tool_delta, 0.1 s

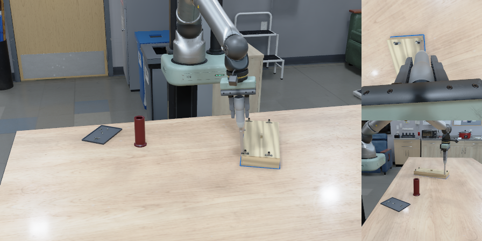R 195 584 1425, 11 99 -1, -98 11 17, 35. Base. Camera 771, 0 39 92, 100 0 0

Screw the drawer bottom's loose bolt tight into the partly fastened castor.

R500499501500500500466
